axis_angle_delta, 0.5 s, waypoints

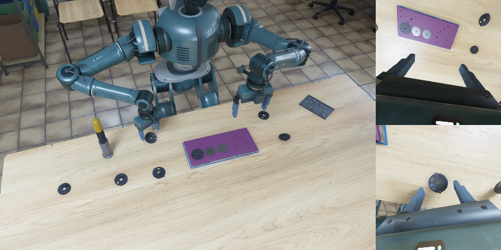R 288 -269 49, 0 0 -100, 42 -91 0, 72. L 472 89 272, 0 0 -100, 0 100 0, 110. Base. Camera 1074 -352 1031, -61 20 -77, 31 95 1

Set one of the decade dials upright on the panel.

right position: -0.1 0.2 -3.5
left position: 0.0 0.0 0.0
base: 0.0 0.0 0.0
